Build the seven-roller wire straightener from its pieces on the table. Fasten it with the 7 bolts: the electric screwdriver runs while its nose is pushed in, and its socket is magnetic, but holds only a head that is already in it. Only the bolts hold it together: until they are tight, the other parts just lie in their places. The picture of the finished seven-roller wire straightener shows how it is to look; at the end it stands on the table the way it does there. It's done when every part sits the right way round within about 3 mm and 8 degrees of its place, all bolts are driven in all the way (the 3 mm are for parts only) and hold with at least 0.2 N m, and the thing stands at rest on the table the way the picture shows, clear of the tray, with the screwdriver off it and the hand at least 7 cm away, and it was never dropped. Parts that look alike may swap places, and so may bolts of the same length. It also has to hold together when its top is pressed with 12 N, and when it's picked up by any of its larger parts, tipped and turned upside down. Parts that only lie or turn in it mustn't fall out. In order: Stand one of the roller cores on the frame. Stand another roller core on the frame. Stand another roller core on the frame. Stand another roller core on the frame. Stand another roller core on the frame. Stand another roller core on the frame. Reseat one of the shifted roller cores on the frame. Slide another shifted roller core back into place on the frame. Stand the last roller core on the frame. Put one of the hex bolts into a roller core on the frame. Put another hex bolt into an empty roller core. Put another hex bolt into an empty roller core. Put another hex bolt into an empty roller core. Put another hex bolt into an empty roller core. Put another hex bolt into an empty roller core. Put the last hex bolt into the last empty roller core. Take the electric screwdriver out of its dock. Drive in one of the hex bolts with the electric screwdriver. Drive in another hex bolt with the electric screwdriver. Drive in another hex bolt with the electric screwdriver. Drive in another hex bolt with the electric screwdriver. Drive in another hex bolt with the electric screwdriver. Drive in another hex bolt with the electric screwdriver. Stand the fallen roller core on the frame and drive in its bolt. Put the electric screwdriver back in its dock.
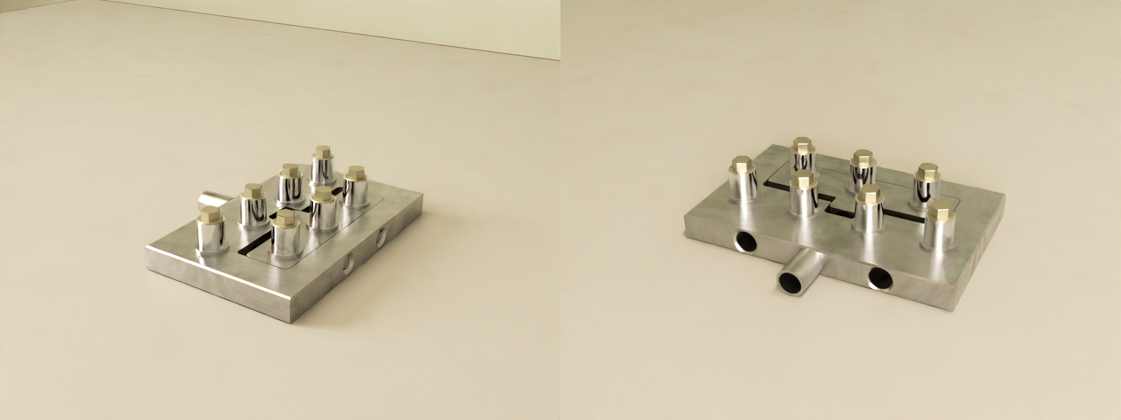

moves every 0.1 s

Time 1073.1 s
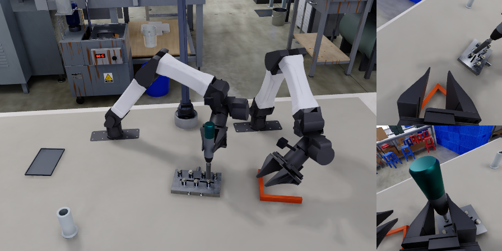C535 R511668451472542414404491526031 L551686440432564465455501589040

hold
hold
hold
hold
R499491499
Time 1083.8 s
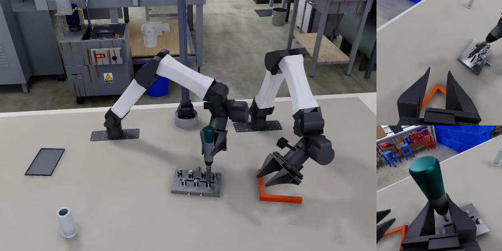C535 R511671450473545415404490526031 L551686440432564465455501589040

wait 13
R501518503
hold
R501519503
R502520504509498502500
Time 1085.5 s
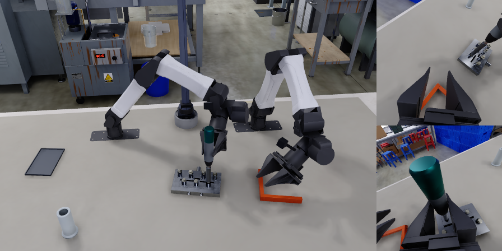C535 R511672450473545415404490526031 L551686440432564465455501589040

R502521504
R502521504
hold
R501521504
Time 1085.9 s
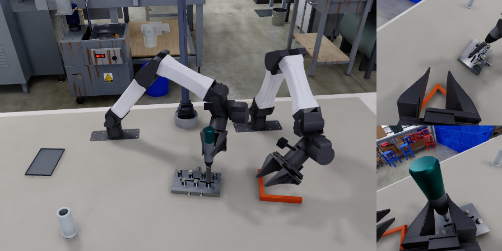C535 R511672450473545415404490526031 L551686440432564465455501589040

hold
R501521503
R502521503510499502500
hold
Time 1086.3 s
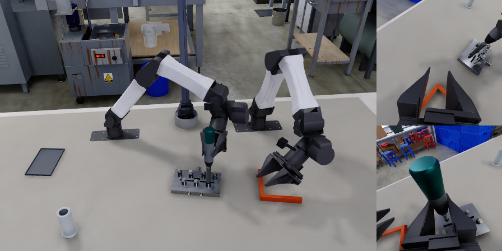C535 R511672450472545415404490526031 L551686440432564465455501589040

hold
hold
R500520504
R500521504
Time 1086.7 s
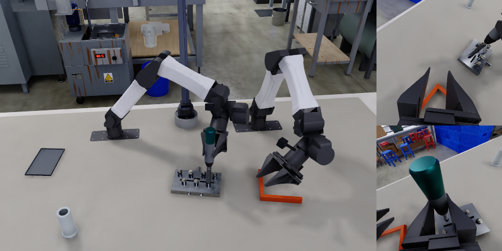C535 R511673450472545415404489526031 L551686440432564465455501589040

hold
hold
hold
hold
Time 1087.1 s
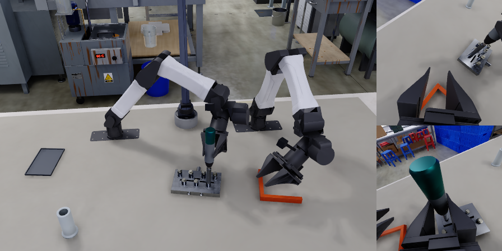C535 R511673450472545415404489526031 L551686440432564465455501589040

R500521505
hold
R500521504
R500521504
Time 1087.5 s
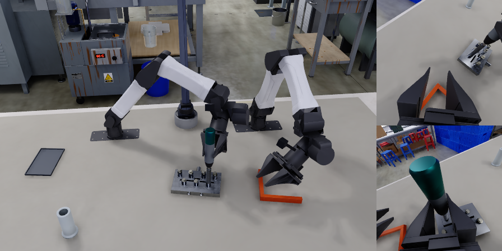C535 R511673450472545415404489526031 L551686440432564465455501589040

hold
hold
R501521504
hold
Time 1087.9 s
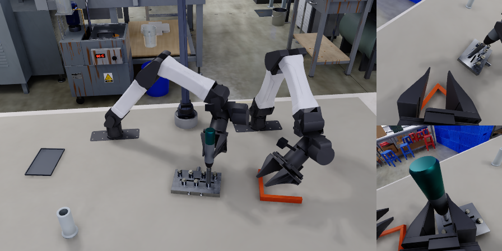C535 R511673450472545415404489526031 L551686440432564465455501589040

R501522504
hold
hold
R500522504
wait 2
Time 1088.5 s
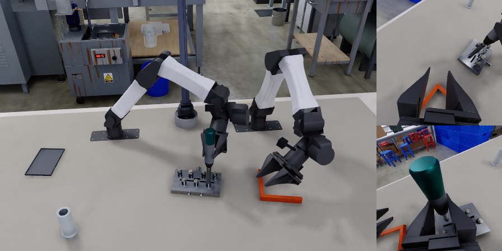C535 R511674450472544415404489526031 L551686440432564465455501589040

hold
R501522504
hold
R501523504
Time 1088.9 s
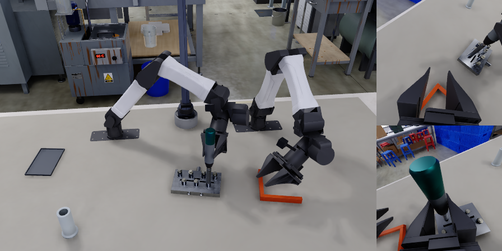C535 R511674450472544415404489526031 L551686440432564465455501589040

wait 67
R501522504
R501520504
R500517503508499500500
R500513502506499500500
R500508502504499500500
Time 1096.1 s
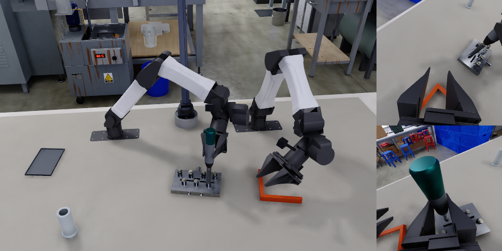C535 R511673450472544415404489526031 L551686440432564465455501589040

R500504501503499500500
R500500500501500500500
R499497499499500500500
R499493499498501500500
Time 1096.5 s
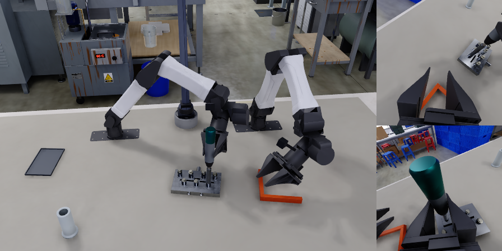C535 R511672450472542414404489526031 L551686440432564465455501589040

R498489498496501500500
R498483498
R498478498495501501500
R498474498
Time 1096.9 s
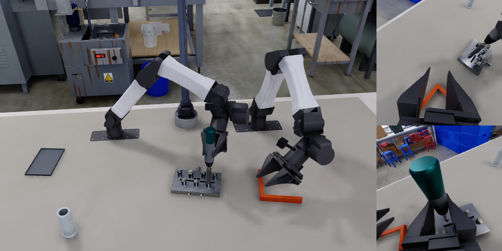C535 R511671450472543414404490526031 L551686440432564465455501589040

R497471499
R499472502494500501500
R502473506494499501500
R508476514494496501500
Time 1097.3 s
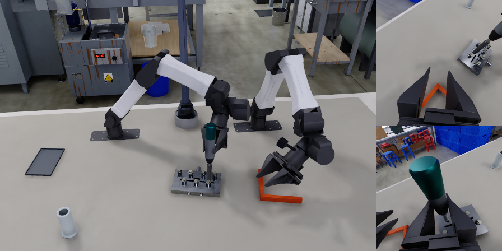C535 R512667450473543414404490525031 L551686440432564465455501589040

R514480521494494500500
R515485522494493500500
R512489517
R507490510494497500500
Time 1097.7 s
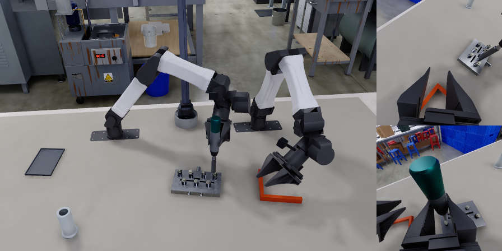C535 R516666456479543412402490519031 L551686440432564465455501589040

R504490504
hold
hold
hold
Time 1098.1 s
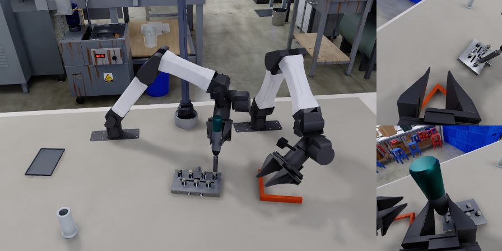C535 R518667458480543412402491517031 L551686440432564465455501589040

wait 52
R498488499
R498489499
R498491500
R498491500
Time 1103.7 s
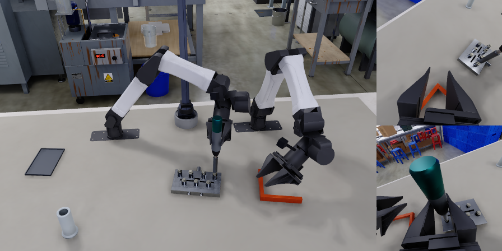C535 R518667458480543412402490517031 L551686440432564465455501589040

R499490500
hold
R499488499
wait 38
R499488499
R500489499
hold
R501491499
R501492499
R502493499
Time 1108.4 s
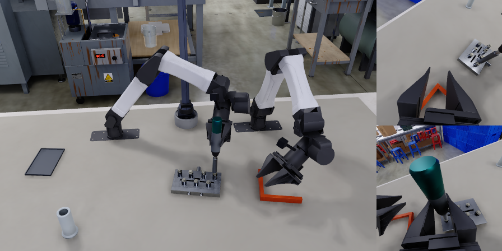C535 R518668458481543412402490517031 L551686440432564465455501589040

R502494499
R501496499495501499500
R501497500497501499500
R501499500498500499500
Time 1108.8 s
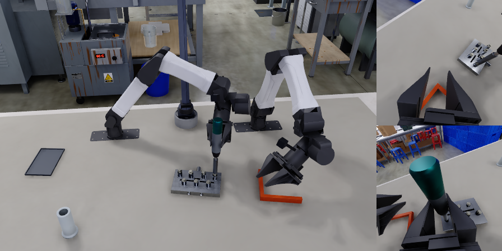C535 R518669459480543412402490517031 L551686440432564465455501589040

R501499500499500499500
R501500500500500500500
R502505501502499500500
R502512502506499501500
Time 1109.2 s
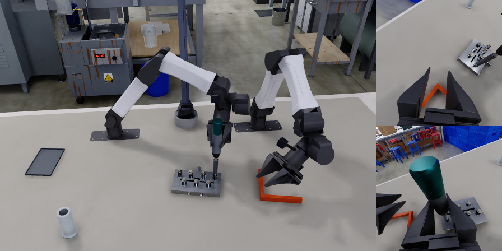C535 R518670459480544412402489517031 L551686440432564465455501589040

R503518503508498501500
R503522504510498501500
R503523504511498501500
hold
R503521504510498501500
R503520504509498501500
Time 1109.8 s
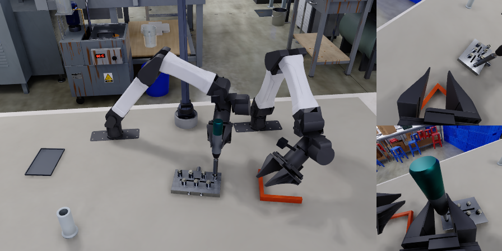C535 R518671459480545413402489516031 L551686440432564465455501589040

hold
hold
R503519503
hold
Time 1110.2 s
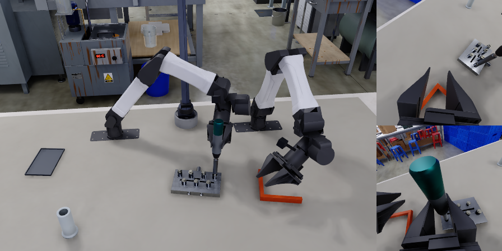C535 R518671459480545413402487516031 L551686440432564465455501589040

R503519503508499500500
hold
hold
hold
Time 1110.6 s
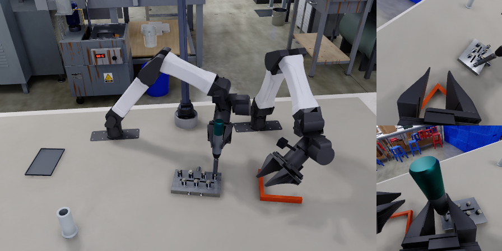C535 R519672459480544413402487516031 L551686440432564465455501589040

hold
hold
hold
hold
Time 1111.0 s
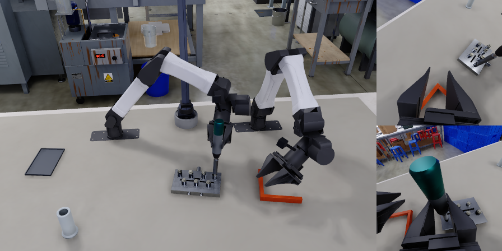C535 R519671459480544413402487516031 L551686440432564465455501589040

hold
R502519503
hold
hold
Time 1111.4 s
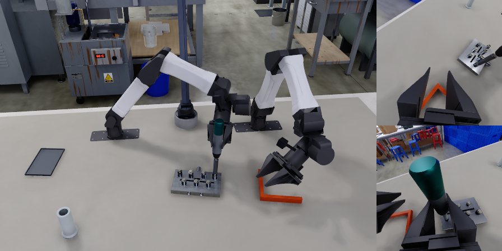C535 R519671459480544413402487516031 L551686440432564465455501589040

hold
hold
hold
hold
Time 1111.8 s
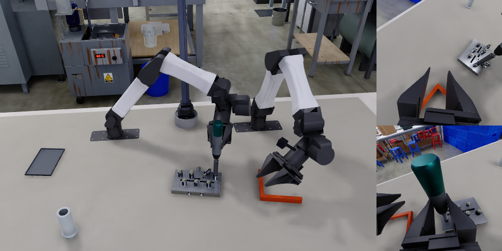C535 R518671459480544413402488516031 L551686440432564465455501589040

hold
hold
hold
hold
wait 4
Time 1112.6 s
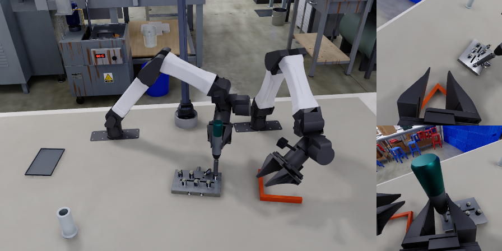C535 R518671459480544413402488516031 L551686440432564465455501589040

hold
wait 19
R502520504
R503522504510498501500
R503523504
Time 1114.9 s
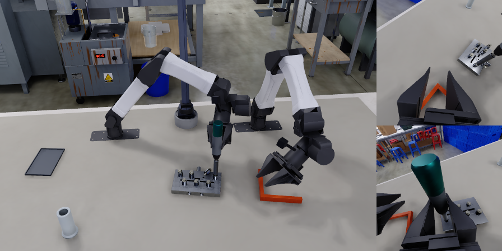C535 R518672459480544413402488516031 L551686440432564465455501589040

hold
R502523504
R502523505
hold
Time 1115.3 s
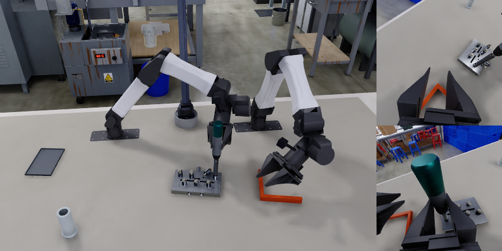C535 R519672459480544412402488516031 L551686440432564465455501589040

hold
R502523504
hold
R502523504
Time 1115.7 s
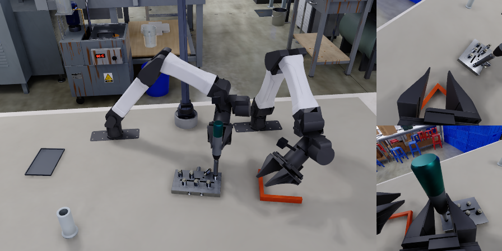C535 R518672459480544412402488516031 L551686440432564465455501589040

hold
R502523504
hold
R502523504
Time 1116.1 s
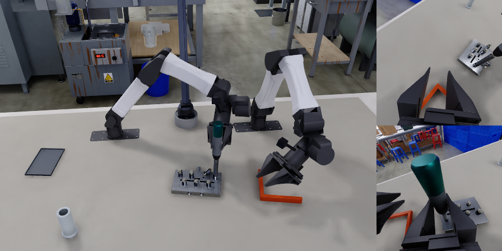C535 R518673459480544412402488516031 L551686440432564465455501589040

R502523504511498501500
hold
R503523504
hold
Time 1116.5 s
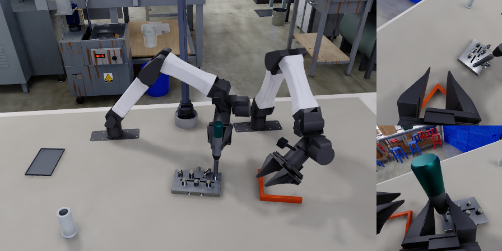C535 R518673459480544412402488516031 L551686440432564465455501589040

hold
R502523504
R502523505
hold
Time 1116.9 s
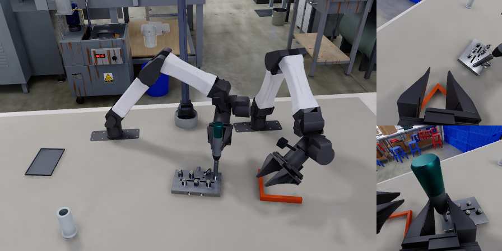C535 R519673459480544412402488516031 L551686440432564465455501589040

R502523505
hold
R502523504
R501523504
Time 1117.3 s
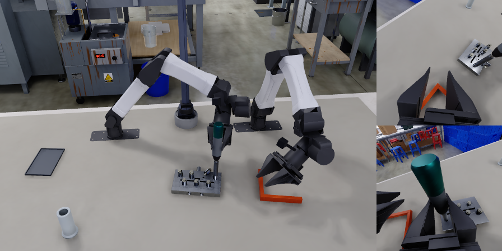C535 R519673459480544412402487516031 L551686440432564465455501589040

hold
R502524504
hold
hold
hold
R502524504
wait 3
R502524505
hold
hold
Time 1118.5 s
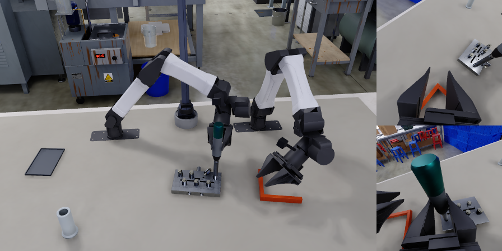C535 R519674459480544412402487516031 L551686440432564465455501589040

hold
hold
hold
hold
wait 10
